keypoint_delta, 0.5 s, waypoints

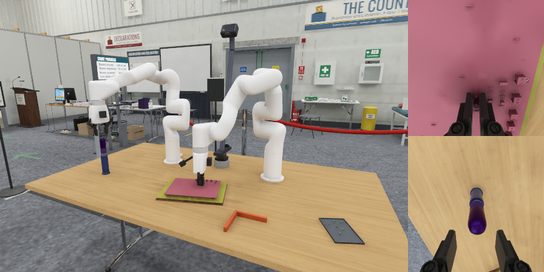R -595 286 1375, 0 100 0, 67 0 74, 52. L -22 493 1136, 0 100 0, 19 0 98, 9. Camera 547, 0 23 97, 100 1 0

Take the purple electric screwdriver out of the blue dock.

L512467491497501504503501494
